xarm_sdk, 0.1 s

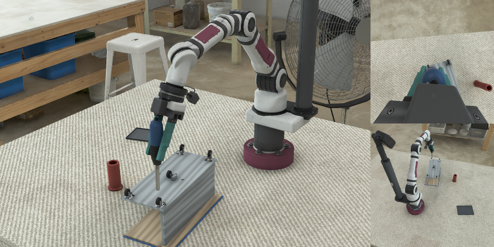R 579 8 269, 40 -8 -91, -19 -98 0, 32. Camera 1475 824 887, -71 -57 -41, -61 79 -3
arm.set_servo_cartesian([578.6, 7.8, 269.1, -179.9, -23.9, -11.1])
arm.set_gripper_position(344)

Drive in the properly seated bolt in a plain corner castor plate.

arm.set_servo_cartesian([584.3, 9.5, 265.1, -179.6, -24.6, -9.6])
arm.set_gripper_position(244)
